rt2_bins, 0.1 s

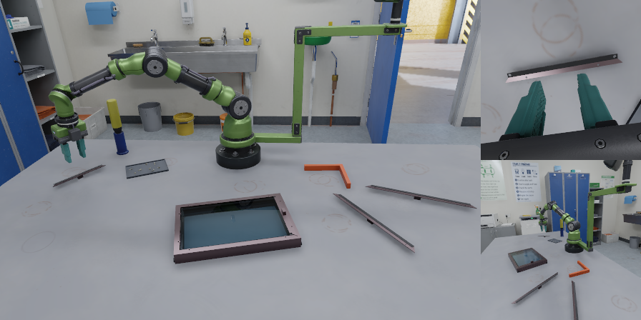R 182 -539 91, -7 -12 -99, -84 55 -1, 40. Camera 1145 189 581, -88 -14 -45, -14 99 -4

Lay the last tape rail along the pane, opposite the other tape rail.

0 129 129 125 128 128 128 148
